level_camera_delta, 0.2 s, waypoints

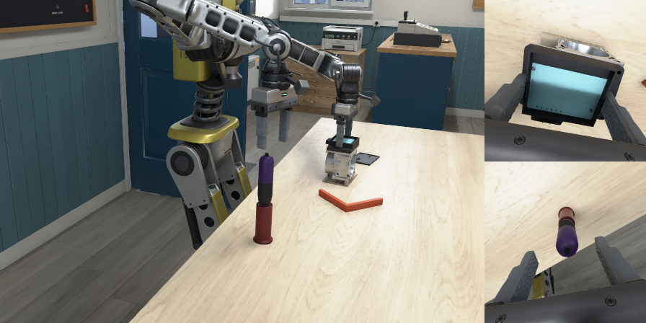R 78 320 1084, 0 100 0, -65 0 -76, 70. L 336 446 1538, 0 100 0, -44 1 -90, 87. Base. Camera 1338, 1 33 95, 100 -3 0

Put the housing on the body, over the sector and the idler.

R500500500 L499503500499501501490 B500500500
